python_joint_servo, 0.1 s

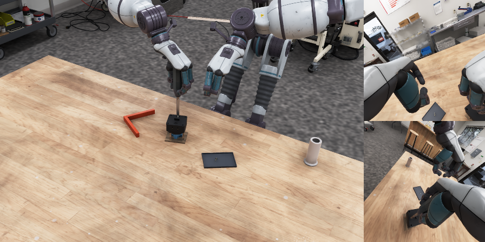R joints 97 41 -83 107 86 -55 -13, 658 -3 965, 0 -1 -100, 26 97 -1, 25, tips 22 33 153, 34 78 154, 8 78 154. L joints 122 51 -113 123 37 -66 102, 713 154 1013, 19 -12 -98, -97 -19 -16, 2, tips 24 -42 133, 27 -74 136, 9 -54 93. Torso joints 484. Base. Camera 1772 676 1699, -71 -42 -56, -52 85 3
right.servo_j([1.697, 0.723, -1.449, 1.862, 1.500, -0.957, -0.227])
right.gripper.move(0.025)
right.move_thumb(0.022, 0.033, 0.153)
right.move_index(0.034, 0.078, 0.154)
right.move_middle(0.008, 0.078, 0.154)
left.servo_j([2.138, 0.898, -1.975, 2.141, 0.650, -1.151, 1.776])
left.gripper.move(0.002)
left.move_thumb(0.024, -0.042, 0.133)
left.move_index(0.027, -0.074, 0.136)
left.move_middle(0.009, -0.054, 0.093)
torso.move(0.484)
base.move(0.000, 0.000, 0.000)

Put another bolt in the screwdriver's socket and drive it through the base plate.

right.servo_j([1.698, 0.722, -1.449, 1.866, 1.496, -0.958, -0.222])
right.gripper.move(0.010)
right.move_thumb(0.025, 0.066, 0.143)
right.move_index(0.032, 0.061, 0.148)
right.move_middle(0.008, 0.065, 0.149)
left.move_thumb(0.024, -0.043, 0.133)
